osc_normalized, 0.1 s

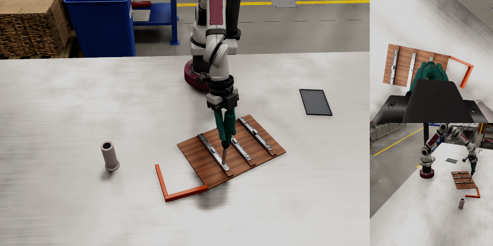R 486 25 928, 26 17 -95, 54 -84 -1, 27. Camera 1082 -115 1591, -70 2 -72, 3 100 0

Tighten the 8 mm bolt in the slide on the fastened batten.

[0.001, 0.000, -0.008, 0.000, 0.000, 0.000, 1.00]
